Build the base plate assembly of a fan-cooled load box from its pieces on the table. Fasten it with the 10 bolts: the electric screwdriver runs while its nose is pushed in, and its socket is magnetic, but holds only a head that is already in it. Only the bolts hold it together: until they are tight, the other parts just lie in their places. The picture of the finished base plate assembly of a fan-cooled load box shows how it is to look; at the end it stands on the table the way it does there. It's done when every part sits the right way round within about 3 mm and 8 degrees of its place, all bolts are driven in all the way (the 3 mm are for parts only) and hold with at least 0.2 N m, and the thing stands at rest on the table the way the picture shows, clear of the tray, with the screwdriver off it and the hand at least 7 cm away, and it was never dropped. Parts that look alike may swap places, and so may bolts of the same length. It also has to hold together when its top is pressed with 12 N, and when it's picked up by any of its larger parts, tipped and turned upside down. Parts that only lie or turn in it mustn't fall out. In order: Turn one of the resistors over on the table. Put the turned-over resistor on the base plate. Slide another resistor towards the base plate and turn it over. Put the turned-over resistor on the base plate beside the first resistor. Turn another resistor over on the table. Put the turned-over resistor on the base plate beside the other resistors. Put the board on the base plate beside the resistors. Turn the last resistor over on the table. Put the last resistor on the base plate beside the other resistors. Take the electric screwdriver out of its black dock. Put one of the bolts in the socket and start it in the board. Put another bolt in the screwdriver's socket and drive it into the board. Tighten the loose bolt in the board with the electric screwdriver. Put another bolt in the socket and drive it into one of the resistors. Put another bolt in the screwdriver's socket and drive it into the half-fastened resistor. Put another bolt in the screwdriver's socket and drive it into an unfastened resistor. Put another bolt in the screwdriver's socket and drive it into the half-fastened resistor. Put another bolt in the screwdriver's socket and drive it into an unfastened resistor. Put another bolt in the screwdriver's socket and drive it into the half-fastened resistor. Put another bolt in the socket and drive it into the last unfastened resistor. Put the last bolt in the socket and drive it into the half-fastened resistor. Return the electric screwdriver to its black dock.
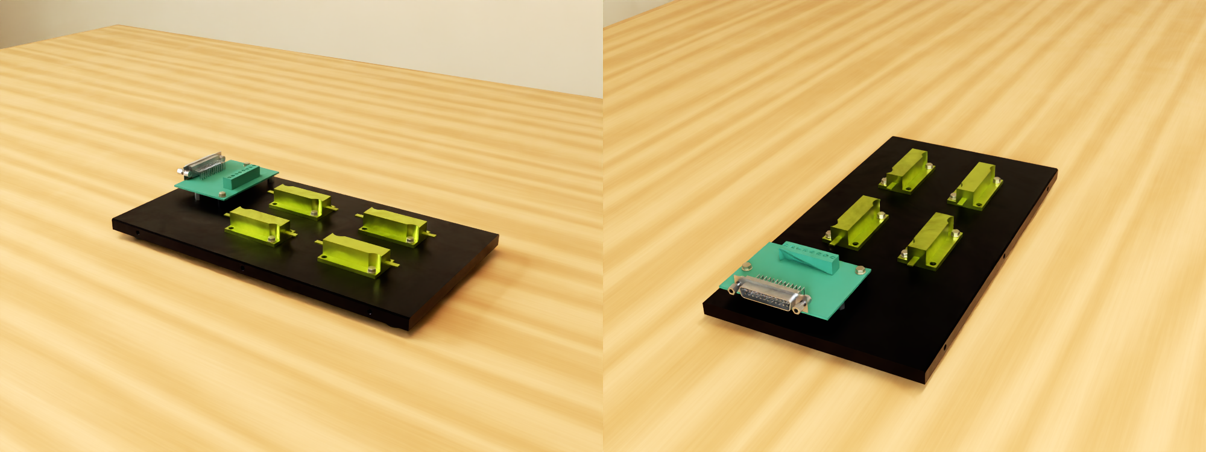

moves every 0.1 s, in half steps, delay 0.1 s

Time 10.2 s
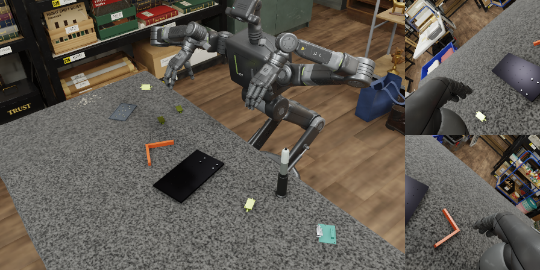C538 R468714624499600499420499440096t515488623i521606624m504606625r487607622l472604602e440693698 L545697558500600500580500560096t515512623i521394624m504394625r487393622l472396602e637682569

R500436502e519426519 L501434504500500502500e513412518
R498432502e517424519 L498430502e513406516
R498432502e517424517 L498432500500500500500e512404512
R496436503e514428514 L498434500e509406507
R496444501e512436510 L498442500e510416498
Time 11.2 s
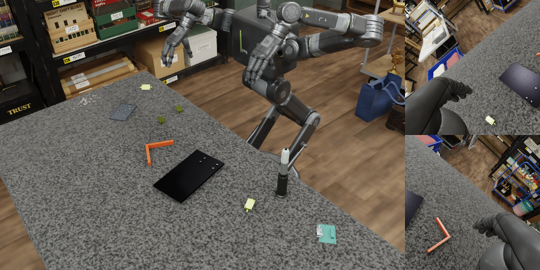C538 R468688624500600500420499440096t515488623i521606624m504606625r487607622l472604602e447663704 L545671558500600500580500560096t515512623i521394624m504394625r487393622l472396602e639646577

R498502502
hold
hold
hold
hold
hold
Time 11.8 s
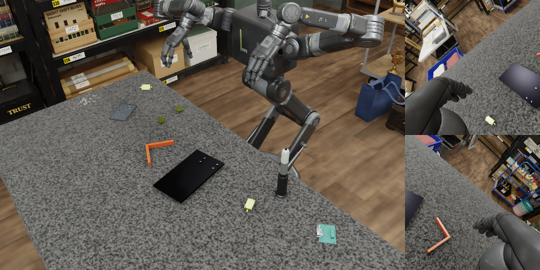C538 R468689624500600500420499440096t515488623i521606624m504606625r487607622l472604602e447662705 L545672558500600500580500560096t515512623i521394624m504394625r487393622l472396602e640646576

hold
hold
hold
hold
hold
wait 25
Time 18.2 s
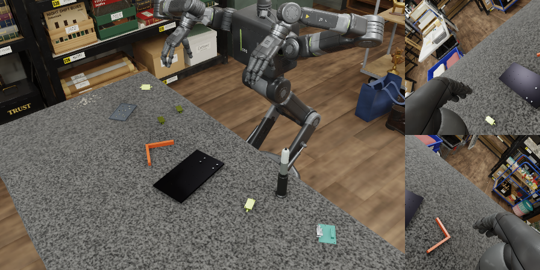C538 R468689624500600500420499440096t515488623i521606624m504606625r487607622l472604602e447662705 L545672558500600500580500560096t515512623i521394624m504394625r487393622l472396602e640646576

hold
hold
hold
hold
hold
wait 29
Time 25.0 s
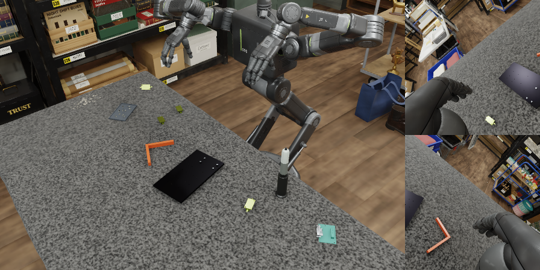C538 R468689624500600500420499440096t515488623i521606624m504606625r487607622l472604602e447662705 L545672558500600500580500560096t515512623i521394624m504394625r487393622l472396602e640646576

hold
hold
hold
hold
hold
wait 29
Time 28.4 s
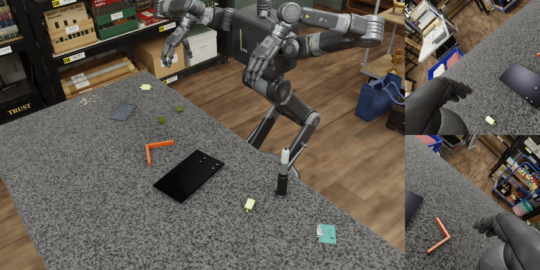C538 R468689624500600500420499440096t515488623i521606624m504606625r487607622l472604602e447662705 L545672558500600500580500560096t515512623i521394624m504394625r487393622l472396602e640646576

hold
hold
hold
hold
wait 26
L499498496
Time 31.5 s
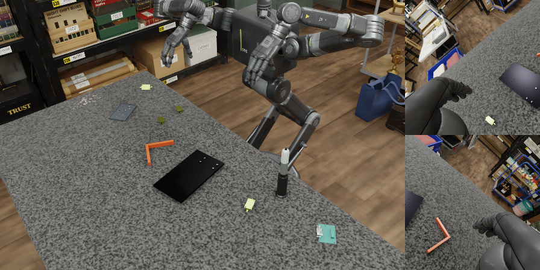C538 R468689624500600500420499440096t515488623i521606624m504606625r487607622l472604602e447662705 L545672558500600500580500560096t515512623i521394624m504394625r487393622l472396602e640646576

L502500486501498504500
L508502464501496508500
L515502445502494512500
L520510426502492514500
L523520417502490514500
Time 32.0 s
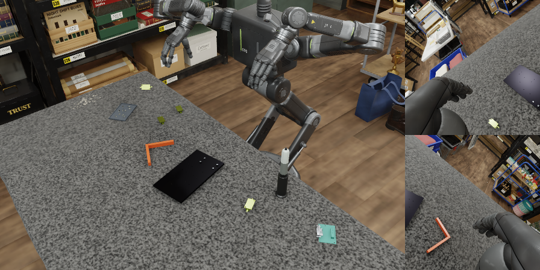C538 R468689624500600500420499440096t515488623i521606624m504606625r487607622l472604602e447662705 L547673549494600501578504562096t515512623i521394624m504394625r487393622l472396602e641652574

L519534410504492512500
L515544406504492510500
L505554408503494506500
L498562415
L487566423
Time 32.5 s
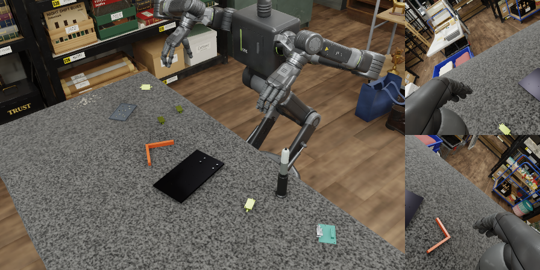C538 R468689624500600500420499440096t515488623i521606624m504606625r487607622l472604602e447662705 L551683526485599504573509568096t515512623i521394624m504394625r487393622l472396602e641672565

L479566433499500496500
L468564443499504494500e478420502
L455560451496506490500
L445554461494508489500
L438548472493510485500
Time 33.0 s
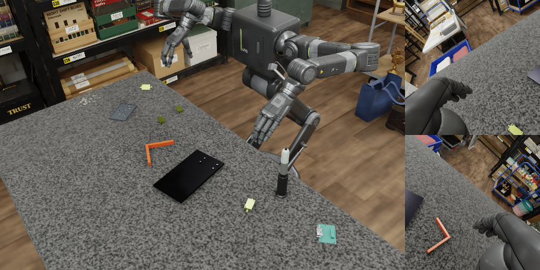C538 R468689624499600500420499440096t515488623i521606624m504606625r487607622l472604602e447662705 L544701510491599504575504565096t515512623i521394624m504394625r487393622l472396602e635663564

L442536483494510487500
L454522492494508489500
L469510499495506495500
L486500502
hold
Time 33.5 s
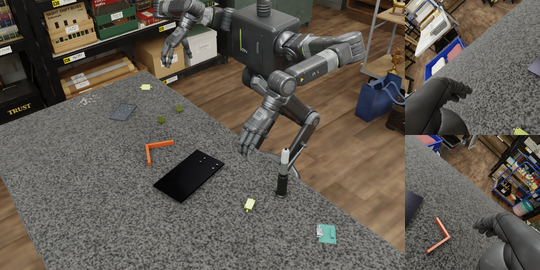C538 R467689624500600500420500440096t515488623i521606624m504606625r487607622l472604602e447662705 L534708505501600501580499560096t515512623i521394624m504394625r487393622l472396602e620652560

L499496504
hold
hold
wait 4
L502496502
L508494499498498500500
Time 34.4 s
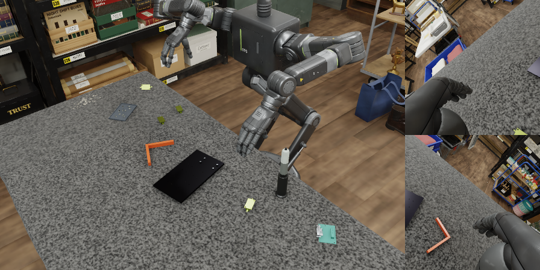C538 R468689624500600500420500440096t515488623i521606624m504606625r487607622l472604602e447662705 L533708506500600500580500560096t515512623i521394624m504394625r487393622l472396602e619652560

L517492495498496500500
L529490491498494500500
L540490485498494500500
L550490482498492500500
L558490480500490500500
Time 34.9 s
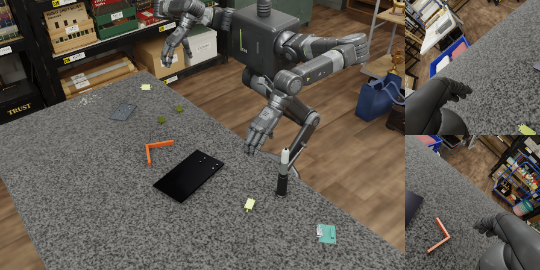C538 R468689624500600500420500440096t515488623i521606624m504606625r487607622l472604602e447662705 L540707503500600499578501563096t515512623i521394624m504394625r487393622l472396602e623654561

L562494482500488500500
L562498483500490500500
L560504486500490502500
L557512488502490502500
L548518494504492501500
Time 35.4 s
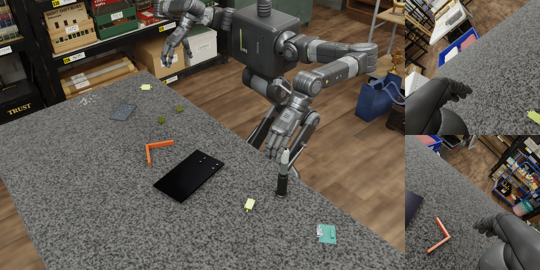C538 R468689624500600500420500440096t515488623i521606624m504606625r487607622l472604602e447662705 L555707498498600499571502570096t515512623i521394624m504394625r487393622l472396602e634664562

L536522498506494501500
L520526501506496501500e510562496
L505526505506498501500e499566492
L489526510504502501500e488570488
Re501498496 L476522512504504499500e477568484
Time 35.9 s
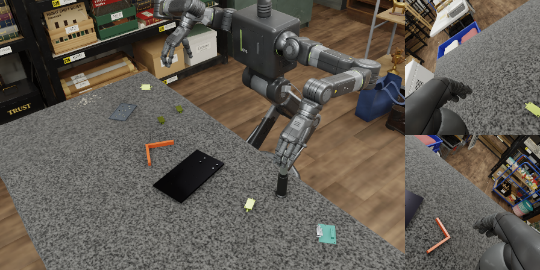C538 R468689624500600500420499440096t515488623i521606624m504606625r487607622l472604602e447663705 L561714497496600504569500573096t515512623i521394624m504394625r487393622l472396602e638679562

L464512512502506500500
L450504515502510500500e456552479
L444508519502510498500
L442490518498510498500e450534478
L441484520496510499500
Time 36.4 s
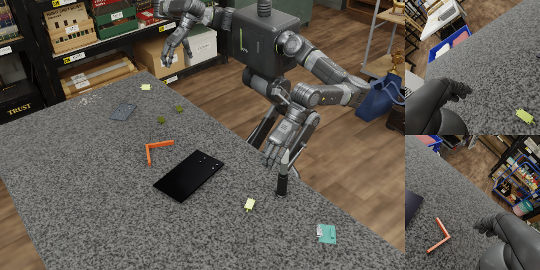C538 R468689624500600500420499440096t515488623i521606624m504606625r487607622l472604602e447662705 L550716501497600506573498568096t515512623i521394624m504394625r487393622l472396602e629694558

L444480517495510497500e452514482
L448476519495510497500
L454474518493508497500
L462476516494508499500
L470480513496506499500
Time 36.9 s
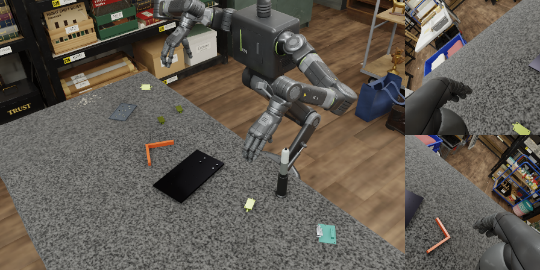C538 R467689624500600500420500440096t515488623i521606624m504606625r487607622l472604602e447663705 L537712504500600502579499562096t515512623i521394624m504394625r487393622l472396602e617699553

L479484510e481496495
L487488506498502500500
hold
hold
hold
hold
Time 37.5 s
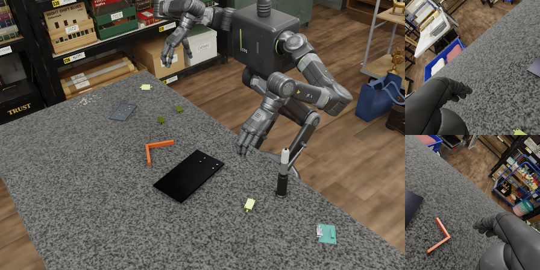C538 R468689624500600500420500440096t515488623i521606624m504606625r487607622l472604602e447663705 L533709505500600500580500560096t515512623i521394624m504394625r487393622l472396602e612699551

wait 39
R503500504500500498500
R509502503499502494500e501494504
R517506503498502486500e502490510
R527512504494504477500
R536518506492506467500e494514511
R540520508492508463500
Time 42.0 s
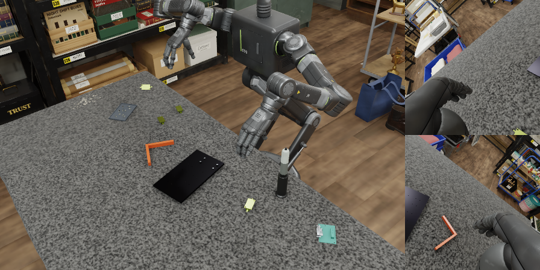C538 R471690624509600498420506441096t515488623i521606624m504606625r487607622l472604602e447662706 L533709505500600500580500560096t515512623i521394624m504394625r487393622l472396602e612699551

R542518507491508461500
R544520507493508461500
R544514507493510461500
R544510509493512461500
R544504509495512460500
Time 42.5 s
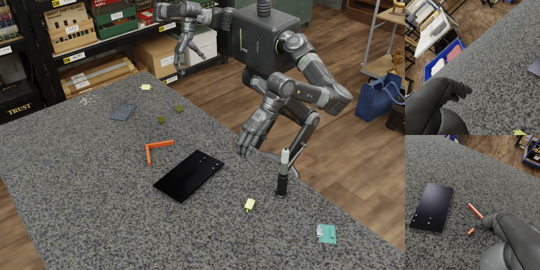C538 R483695625541591490421529446096t515488623i521606624m504606625r487607622l472604602e445669709 L533709505500600500580500560096t515512623i521394624m504394625r487393622l472396602e612698552

R542502509497512460500
R540498508497512460500e494538503
R540494508497512460500 Le500502500
R538490508498512462500
R536482506498512462500
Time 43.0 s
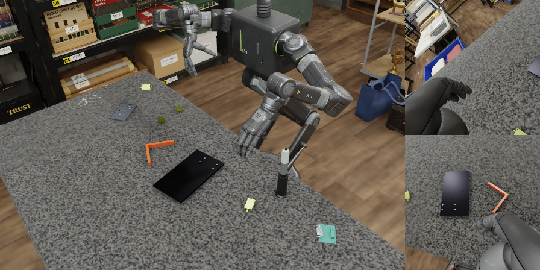C538 R494695626568571482430555453096t515488623i521606624m504606625r487607622l472604602e443678711 L533710505500600501580499560096t515512623i521394624m504394625r487393622l472396602e612699551

R536486506502514461500
R533482505502514461500
R531482503502514461500
R527480504502514461500
R525478504504514463500
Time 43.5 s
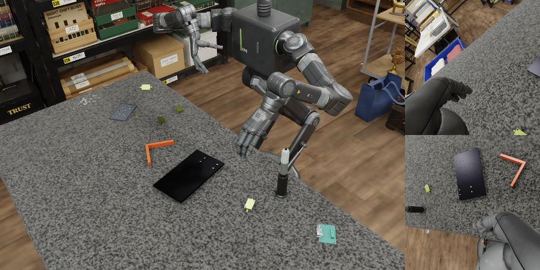C538 R504690626585545473447576461096t515488623i521606624m504606625r487607622l472604602e443683713 L533709505500600500580500560096t515512623i521394624m504394625r487393622l472396602e612698552

R523474502504514463500
R520474501504514463500
R516472501504516463500
R514472502506516463500
R512472502506514463500
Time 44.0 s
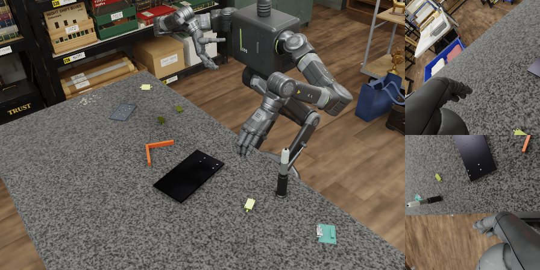C538 R509683625591517462471591470096t515488623i521606624m504606625r487607622l472604602e443688715 L533709505500600500580500560096t515512623i521394624m504394625r487393622l472396602e612698552

R510472500506514463500
R506470499506514463500
R504470497506514463500
R504470497508514462500
R502468498508514462500
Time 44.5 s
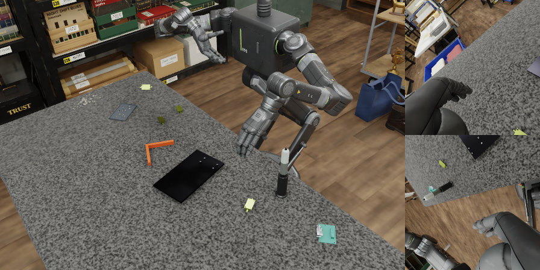C538 R511675624586490451499597478096t515488623i521606624m504606625r487607622l472604602e443692717 L533709505500600500580500560096t515512623i521394624m504394625r487393622l472396602e612698552

R499468496508516462500
R495468495508516464500
R491468493508514464500
R488468492508514462500
R487468492508514462500
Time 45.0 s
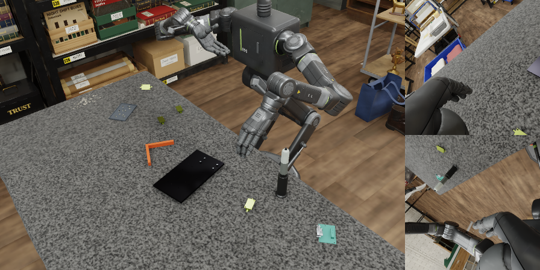C538 R510667622572468438527595484096t515488623i521606624m504606625r487607622l472604602e443695719 L533709505500600500580500560096t515512623i521394624m504394625r487393622l472396602e612698552

R485468494510514464500
R483470497510514462500
R483470497510514462500
R481472497510514462500
R477474496508514464500
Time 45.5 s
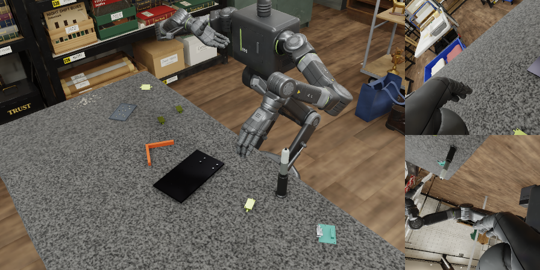C538 R505659619550454427556582486096t515488623i521606624m504606625r487607622l472604602e444696722 L533709505500600500580500560096t515512623i521394624m504394625r487393622l472396602e612698552

R473478494508514464500
R475484496507510470500
hold
R496496503
R500498502500500500500
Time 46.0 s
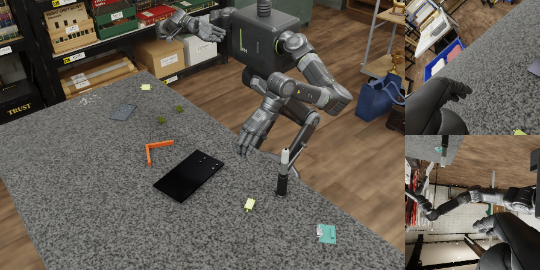C538 R499654617530449420574566485096t515488623i521606624m504606625r487607622l472604602e444696724 L533709505500600500580500560096t515512623i521394624m504394625r487393622l472396602e612698552

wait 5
R501498504
R498496502499502496500
R488490500503506483500
R477484496508510472500
R469482495510512464500
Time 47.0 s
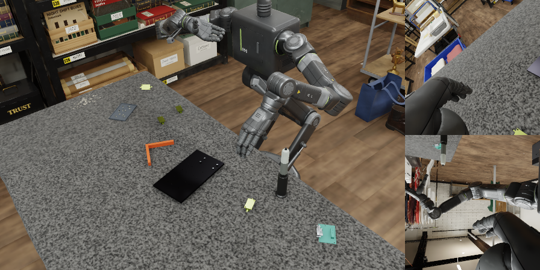C538 R497653616524448418578561485096t515488623i521606624m504606625r487607622l472604602e444696725 L533709505500600500580500560096t515512623i521394624m504394625r487393622l472396602e612698552

R464484494510514462500
R463488496510514462500
R463490496510514464500
R461492496510514464500
R459492495510514464500
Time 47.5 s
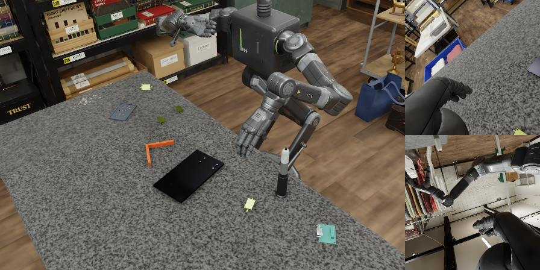C538 R487650614498453412591535479096t515488623i521606624m504606625r487607622l472604602e444692729 L533709505500600500580500560096t515512623i521394624m504394625r487393622l472396602e612698552

R457496497510514462500
R457498499510514462500
R460498501508514462500
R460498501508514464500
R460504503510514464500
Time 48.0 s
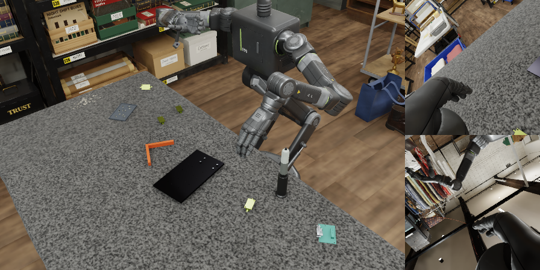C538 R476650612473465410595505469096t515488623i521606624m504606625r487607622l472604602e444684735 L533709505500600500580500560096t515512623i521394624m504394625r487393622l472396602e612698552

R460506503510514462500
R458508503508514462500
R456508501508514464500
R456508501508516464500
R456508503508516462500
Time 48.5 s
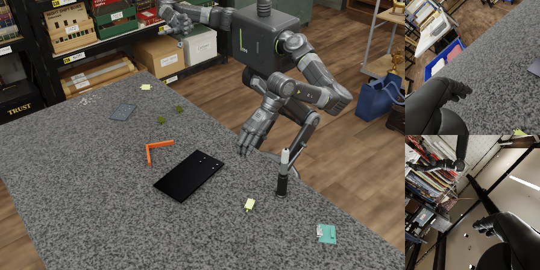C538 R464653612454484413588478458096t515488623i521606624m504606625r487607622l472604602e446675739 L533709505500600500580500560096t515512623i521394624m504394625r487393622l472396602e612698552

R461512507508516462500
R461516509510516464500
R463520510508516464500
R464522512508516464500
R464526512508516464500
